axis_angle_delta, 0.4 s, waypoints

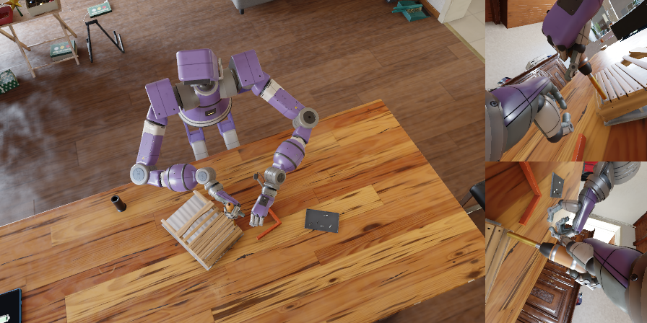R 595 -94 960, 85 -36 -38, 37 93 -4, 0, tips 65 96 79, 21 32 76, 5 28 62, -11 28 55. L 588 11 866, 32 -32 -89, -63 63 -45, 2, tips 18 -34 107, 18 -60 108, 7 -43 74, -10 -40 66. Base. Camera 1222 -160 2397, -52 12 -84, 34 94 -7

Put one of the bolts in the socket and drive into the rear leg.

right position: 0.1 -0.1 -0.3; rotation: -0.65 -0.74 -0.20 0.5; thumb: -0.1 0.0 0.1; index: 0.1 0.0 -0.5; middle: 0.0 0.2 -0.3; ring: 0.0 0.3 -0.4
left position: 0.1 0.0 0.0; rotation: -0.89 0.40 0.22 0.1; gripper: 0.2; thumb: 0.0 -0.1 0.0; index: 0.0 0.1 0.0; middle: 0.0 0.0 0.0; ring: 0.0 0.0 0.0
